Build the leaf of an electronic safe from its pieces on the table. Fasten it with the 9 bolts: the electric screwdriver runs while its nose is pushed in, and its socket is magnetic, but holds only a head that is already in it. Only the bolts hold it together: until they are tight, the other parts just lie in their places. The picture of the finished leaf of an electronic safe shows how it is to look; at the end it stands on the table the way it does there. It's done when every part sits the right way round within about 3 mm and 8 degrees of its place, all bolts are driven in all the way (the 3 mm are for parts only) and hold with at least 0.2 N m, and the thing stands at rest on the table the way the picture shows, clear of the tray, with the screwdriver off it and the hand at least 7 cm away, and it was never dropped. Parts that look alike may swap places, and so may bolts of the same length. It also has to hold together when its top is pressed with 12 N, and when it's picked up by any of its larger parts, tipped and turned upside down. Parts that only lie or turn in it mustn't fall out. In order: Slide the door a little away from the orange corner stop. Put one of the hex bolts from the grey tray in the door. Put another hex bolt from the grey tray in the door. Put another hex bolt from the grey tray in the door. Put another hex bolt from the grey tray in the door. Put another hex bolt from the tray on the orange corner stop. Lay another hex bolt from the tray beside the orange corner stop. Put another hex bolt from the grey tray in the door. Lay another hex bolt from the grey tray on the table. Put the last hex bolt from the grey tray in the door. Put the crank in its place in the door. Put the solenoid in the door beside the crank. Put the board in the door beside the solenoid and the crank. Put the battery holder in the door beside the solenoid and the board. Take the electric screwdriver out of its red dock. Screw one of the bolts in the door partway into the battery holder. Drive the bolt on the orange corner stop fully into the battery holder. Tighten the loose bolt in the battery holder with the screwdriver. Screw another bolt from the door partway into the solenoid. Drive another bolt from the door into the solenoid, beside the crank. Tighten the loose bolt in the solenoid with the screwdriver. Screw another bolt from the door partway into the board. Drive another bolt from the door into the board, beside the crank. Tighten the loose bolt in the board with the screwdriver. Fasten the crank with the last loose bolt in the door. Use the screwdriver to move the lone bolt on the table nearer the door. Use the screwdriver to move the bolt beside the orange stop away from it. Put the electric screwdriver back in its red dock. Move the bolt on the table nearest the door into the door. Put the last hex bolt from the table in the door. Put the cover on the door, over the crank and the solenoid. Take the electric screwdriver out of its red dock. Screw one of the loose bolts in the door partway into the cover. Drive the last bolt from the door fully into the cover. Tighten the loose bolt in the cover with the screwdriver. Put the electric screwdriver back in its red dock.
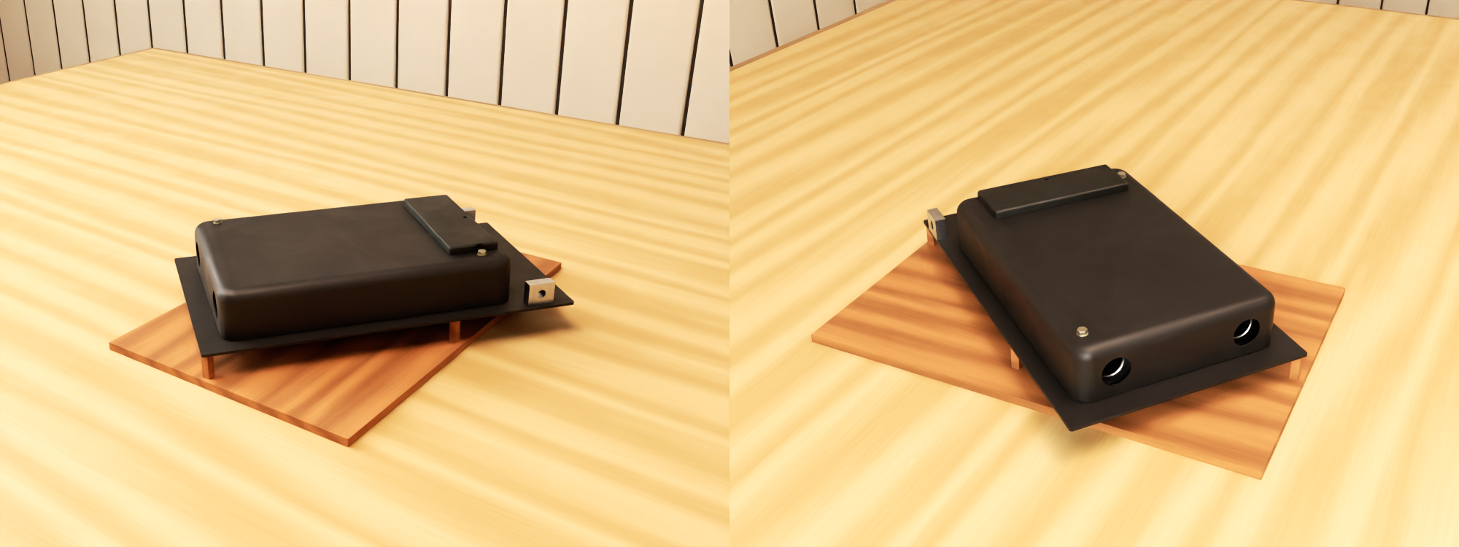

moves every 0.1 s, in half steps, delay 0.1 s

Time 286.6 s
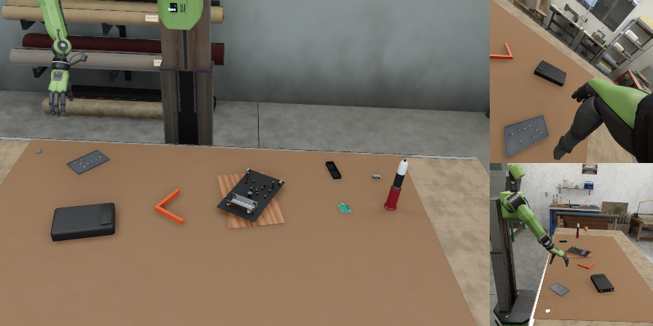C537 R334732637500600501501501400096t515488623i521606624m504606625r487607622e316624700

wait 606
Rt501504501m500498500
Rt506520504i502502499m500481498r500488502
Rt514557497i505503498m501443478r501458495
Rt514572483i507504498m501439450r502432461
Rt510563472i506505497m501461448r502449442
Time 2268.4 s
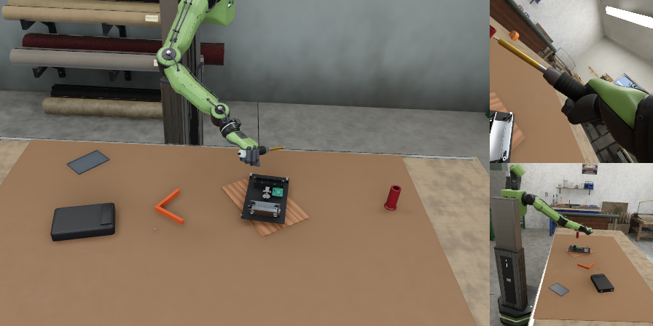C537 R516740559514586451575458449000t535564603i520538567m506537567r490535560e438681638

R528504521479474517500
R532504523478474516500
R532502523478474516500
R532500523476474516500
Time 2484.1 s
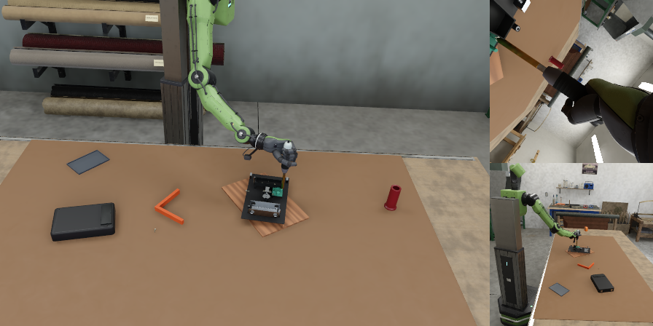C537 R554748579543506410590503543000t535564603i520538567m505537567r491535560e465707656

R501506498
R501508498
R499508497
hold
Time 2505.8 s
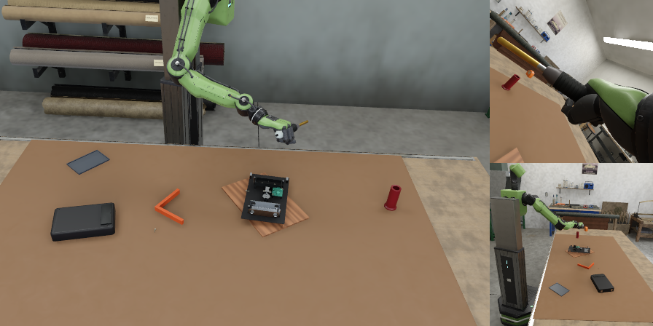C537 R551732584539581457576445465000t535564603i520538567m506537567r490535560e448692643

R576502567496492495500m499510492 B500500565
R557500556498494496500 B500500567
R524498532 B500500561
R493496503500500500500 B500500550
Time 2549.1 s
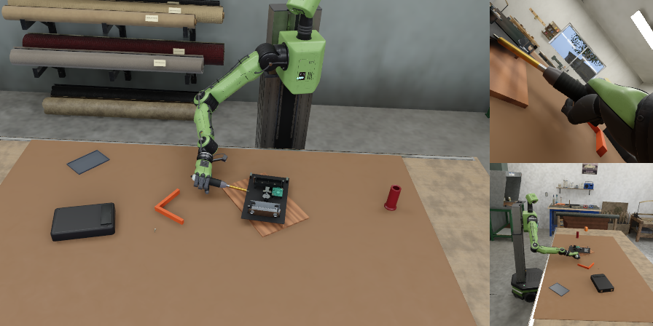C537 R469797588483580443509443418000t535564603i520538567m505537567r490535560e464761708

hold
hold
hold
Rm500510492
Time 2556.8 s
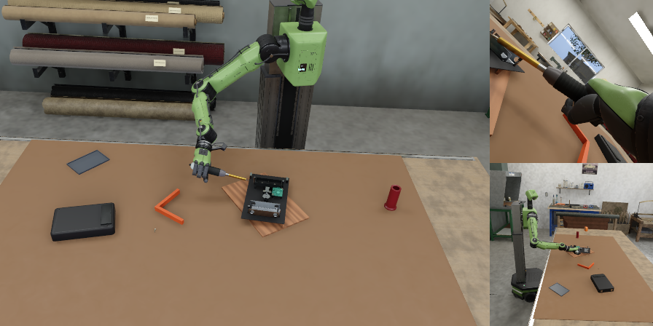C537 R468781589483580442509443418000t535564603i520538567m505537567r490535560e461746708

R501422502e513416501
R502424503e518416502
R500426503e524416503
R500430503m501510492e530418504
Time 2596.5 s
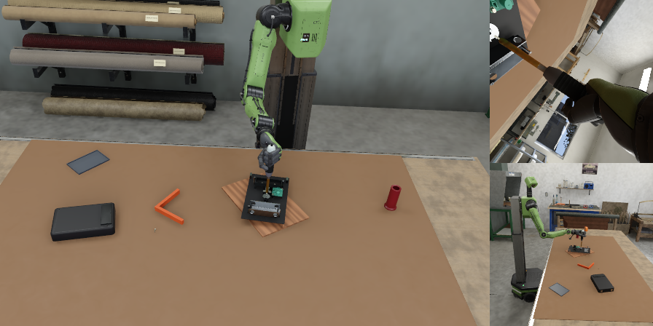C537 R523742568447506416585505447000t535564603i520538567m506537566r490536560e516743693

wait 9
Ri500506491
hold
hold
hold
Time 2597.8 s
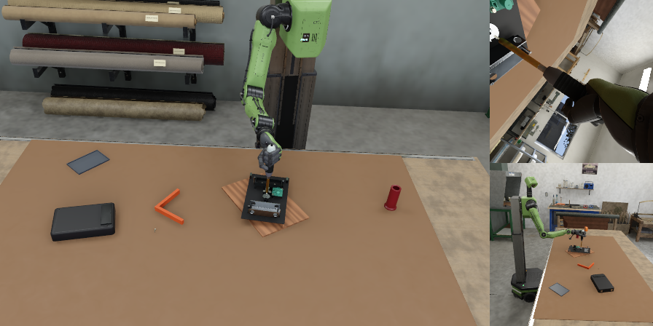C537 R523742568447506416585505447000t535564603i520538567m505537566r490536560e516743693

hold
hold
hold
Ri501506491
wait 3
Rm501511494
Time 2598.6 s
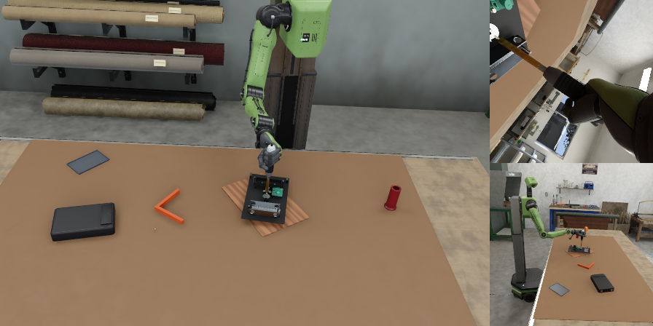C537 R523742568447506416585505447000t535564603i520538567m506537566r490536560e516743693

hold
hold
hold
hold
Rm499510494
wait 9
Rm500510493
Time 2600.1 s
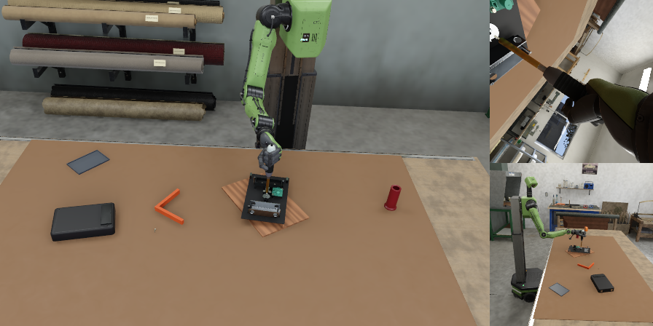C537 R523742568447506416585505447000t535564603i520538567m505537566r490536560e516743693

hold
Rr500508493
hold
hold
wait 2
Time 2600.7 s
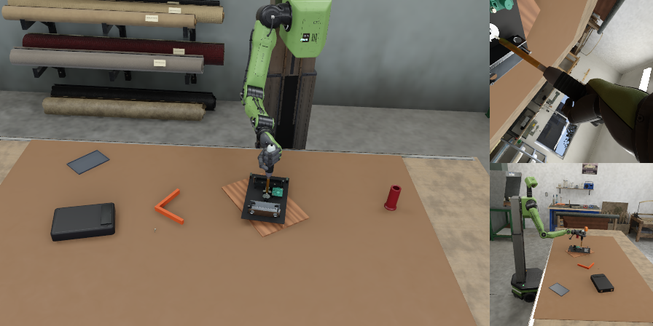C537 R523742568447506416585505447000t535564603i520538567m505537566r491536559e516743693

hold
Rr499508494
hold
Rm500511494
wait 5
Ri500507491
R501500502
R501504502
hold
R501504502
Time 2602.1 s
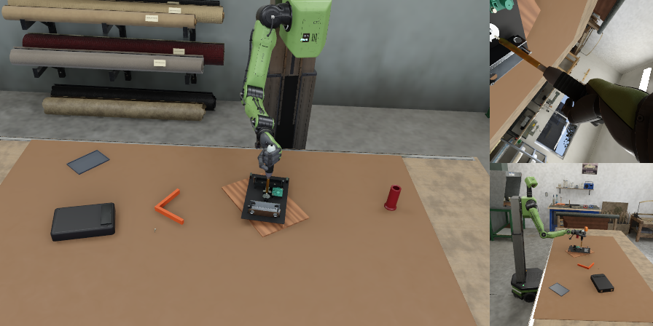C537 R523743568447506416585505447000t535564603i520538567m506537566r490536559e516743693

hold
hold
hold
hold
hold
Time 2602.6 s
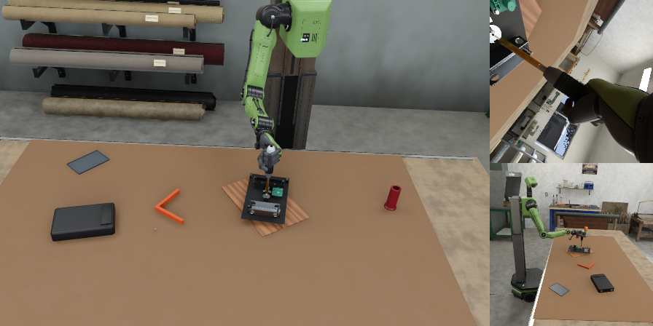C537 R523743568447506416585505447000t535564603i520538567m506537566r490536559e516743693

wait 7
Ri501506491
hold
hold
hold
Rm499510494
R501500502
R501504502
hold
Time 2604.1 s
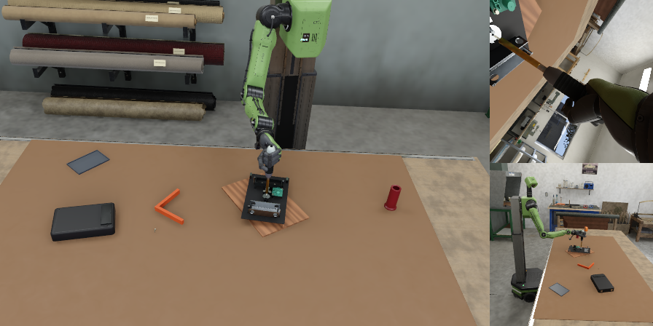C537 R523744568447506416585505447000t535564603i520538567m505537566r490536559e516743693

R502504503
hold
hold
R501498502m500510494
R500498500
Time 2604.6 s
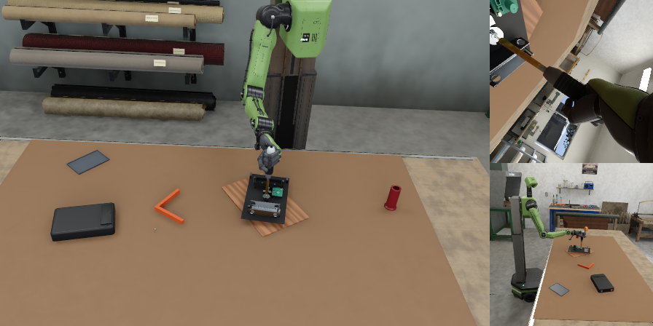C537 R523744568447506416585505447000t535564603i520538567m505537566r490536559e516743693

hold
hold
hold
R502500503
hold
R501500502m500510494
hold
hold
hold
hold
Rr499508494
hold
Rm501510493
hold
hold
hold
hold
hold
Rm499510494
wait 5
R500498500
R500494500i500507491
R501492502
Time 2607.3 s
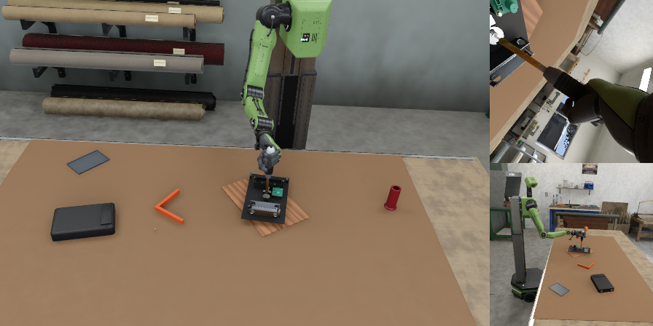C537 R523744568447507416585505447000t535564603i520538567m505537566r490536560e516743693

R501488502
R501486502
hold
R503498500
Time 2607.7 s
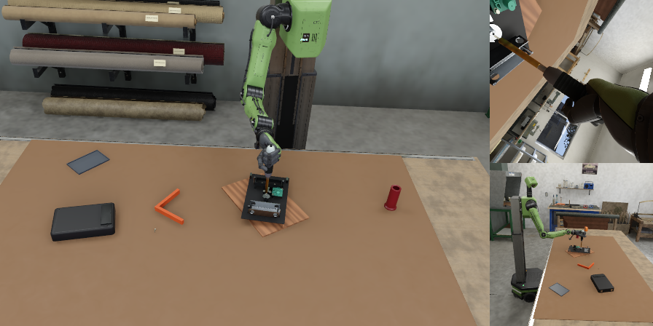C537 R522743568447506416585505447000t535564603i520538567m505537566r490536560e515743693

hold
R503502500
R501500502
hold
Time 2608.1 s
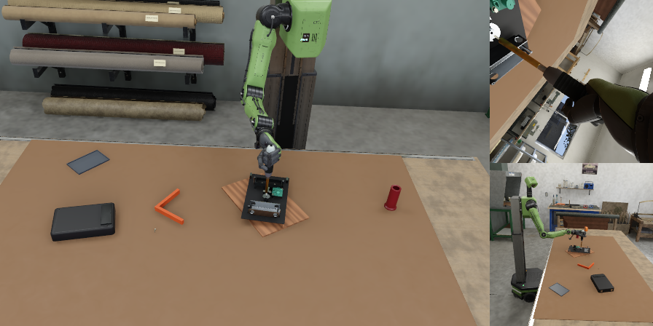C537 R523743568447506416585505447000t535564603i520538567m505537566r490536560e516743693

hold
hold
hold
Rr500508494
hold
Ri501506491
hold
Rm501511494
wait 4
Rm499510494
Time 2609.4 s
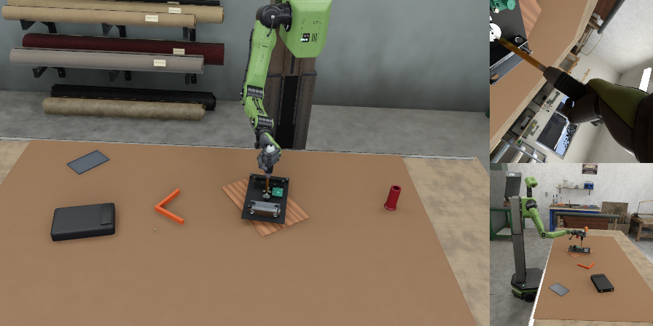C537 R522743568447506416585505447000t535564603i520538567m506537566r491536560e516743693

hold
Rr499508494
hold
hold
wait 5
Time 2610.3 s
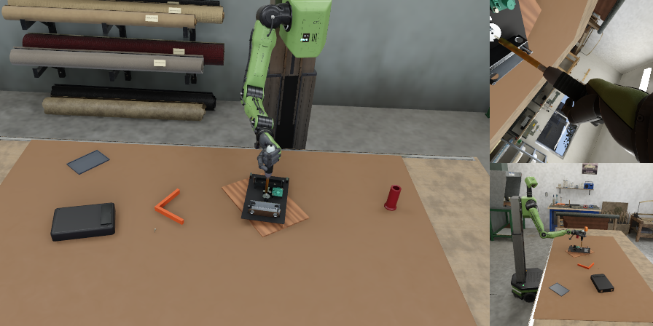C537 R522743568447506416585505447000t535564603i520538567m505537566r490536560e516743693

hold
hold
hold
Rm500510493
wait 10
Ri500507491
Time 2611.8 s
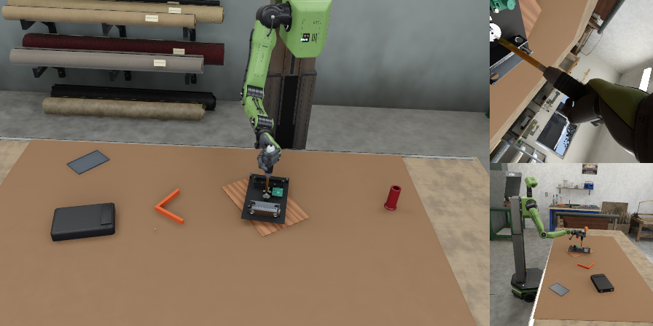C537 R522743568447506416585505447000t535564603i520538567m506537566r490536560e516743693

Rr499507494
Rm500511494
hold
hold
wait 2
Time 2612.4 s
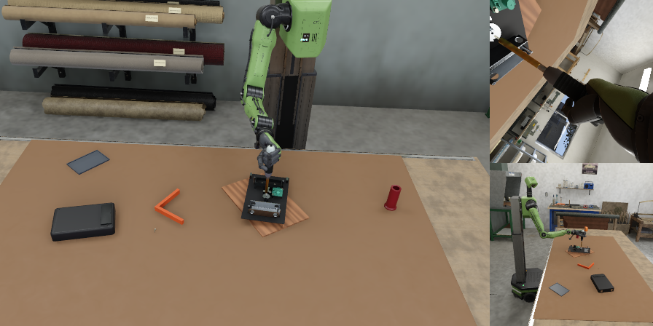C537 R522743568447506416585505447000t535564603i520538567m506537566r490536560e516743693

hold
hold
hold
Ri501507491
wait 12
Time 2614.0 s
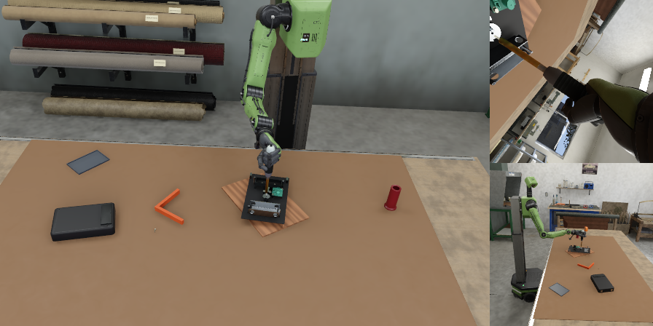C537 R522743568447506416585505447000t535564603i520538567m506537566r490536560e516743693

Rm499510493
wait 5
Rm500510494
hold
hold
hold
hold
Rr500508493
Rm501510494
hold
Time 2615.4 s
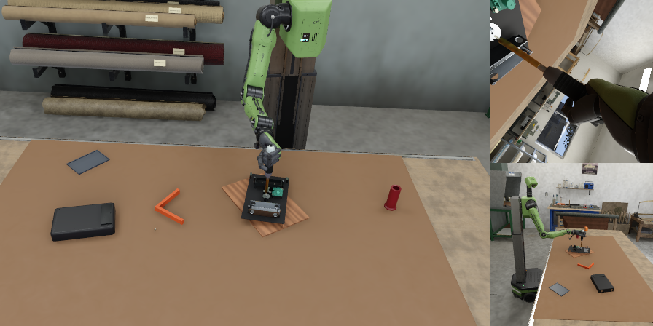C537 R522743568447506416585505447000t535564603i520538567m505537566r490536559e516743693

hold
hold
hold
hold
Rm499510494
Rr499508494
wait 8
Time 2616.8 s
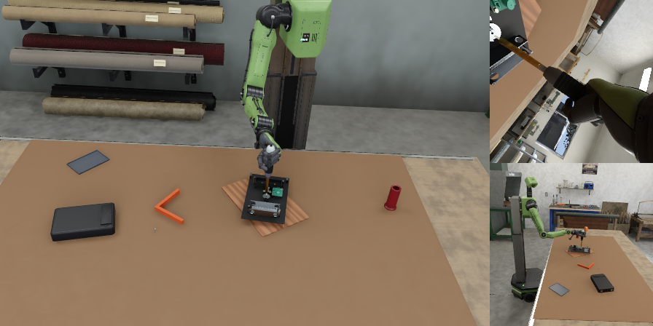C537 R522743568447506416585505447000t535564603i520538567m505537566r490536559e516743693

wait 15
Rm500511494
hold
hold
hold
R503500500
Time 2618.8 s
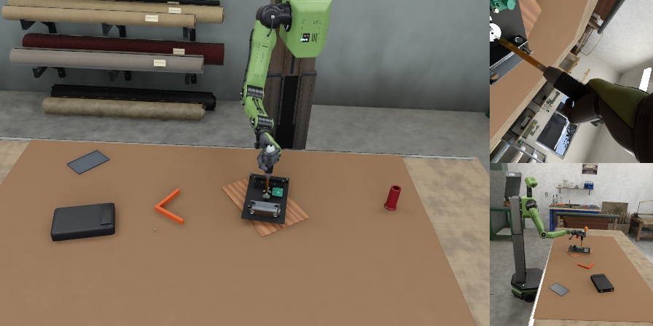C537 R522743568447506416585505447000t535564603i520538567m505537566r490536559e516743693

R504502502r499508494
R504502502
hold
hold
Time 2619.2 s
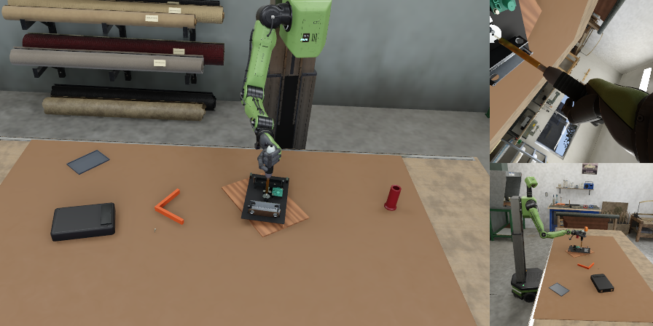C537 R523744568447506416585505447000t535564603i520538567m505537566r490536560e516743693

hold
hold
Rm500510494
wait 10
Rm500510493
hold
R501500502
R502502503
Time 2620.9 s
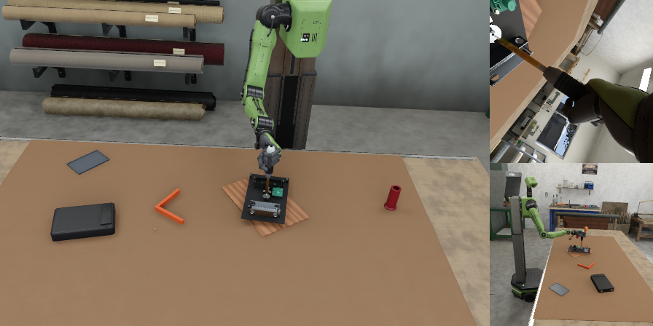C537 R523743568447506416585505447000t535564603i520538567m506537566r490536560e516743693

R504504502
hold
hold
R501498502
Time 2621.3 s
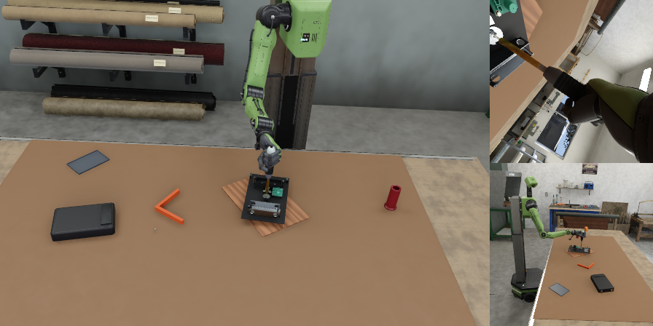C537 R523744568447506415585505447000t535564603i520538567m506537566r490536560e516743693

R500498503
R498500501
hold
R503500500
R504500502
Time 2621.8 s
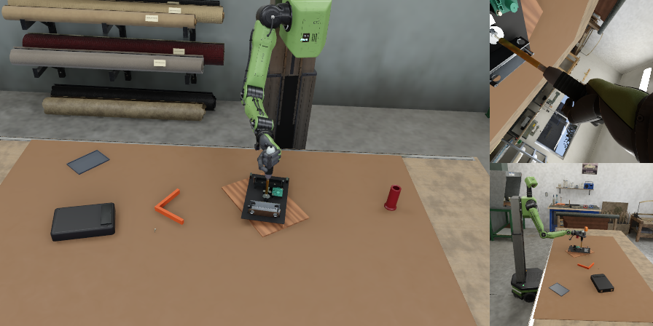C537 R523744568447506416585505447000t535564603i520538567m506537566r490536560e516743693

Rm500511494
hold
R501502502r500508494
R501502502502500499500
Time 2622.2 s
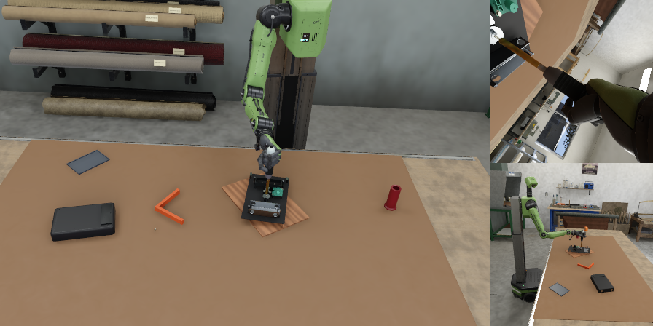C537 R523745568447506415585505447000t535564603i520538567m506537566r490536560e516743693

hold
hold
hold
hold
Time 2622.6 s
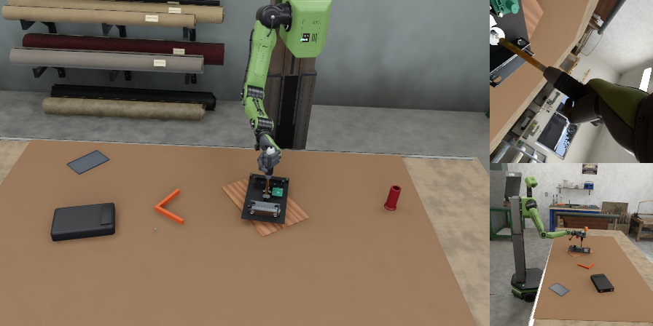C537 R523745568447507416585505447000t535564603i520538567m506537566r491536560e516743693

hold
hold
Rm499510494
Rr499508494
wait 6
Rm500510493
hold
hold
R503500500
R503502500i500506491
R502502503
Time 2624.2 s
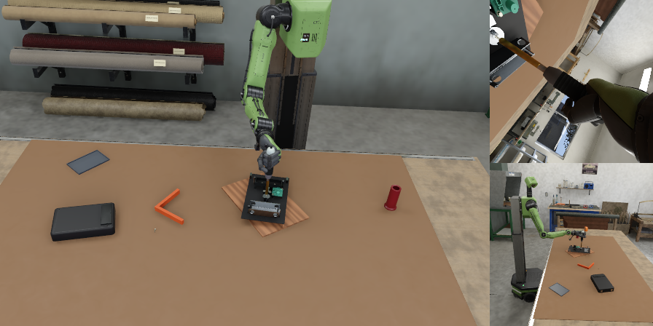C537 R523745568447507416585505447000t535564603i520538567m505537566r490536560e516743693

hold
hold
hold
hold
